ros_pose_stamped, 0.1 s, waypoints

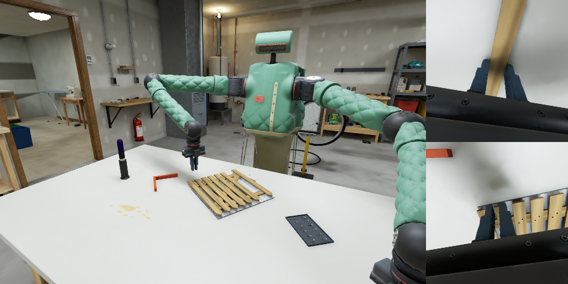R 627 -228 78, 1 0 -100, -85 52 0, 9. L 971 538 15, -1 0 -100, 65 76 0, 26. Base. Camera 1445 339 539, -83 -46 -31, -48 87 0
right_pose: {position: {x: 0.6275, y: -0.2281, z: 0.0779}, orientation: {x: -0.489, y: 0.872, z: -0.001, w: 0.003}}
right_gripper: {position: 0.0094}
left_pose: {position: {x: 0.9713, y: 0.5385, z: 0.0146}, orientation: {x: -0.348, y: -0.938, z: 0.001, w: 0.003}}
left_gripper: {position: 0.0259}
base: {forward: 0.0000, left: 0.0000, turn_left: 0.000}

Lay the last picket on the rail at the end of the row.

right_pose: {position: {x: 0.6275, y: -0.2247, z: 0.0821}, orientation: {x: -0.490, y: 0.872, z: 0.005, w: 0.005}}
right_gripper: {position: 0.0097}
left_pose: {position: {x: 0.9705, y: 0.5385, z: 0.0179}, orientation: {x: -0.347, y: -0.938, z: 0.000, w: 0.002}}
left_gripper: {position: 0.0000}
base: {forward: 0.0000, left: 0.0005, turn_left: 0.000}
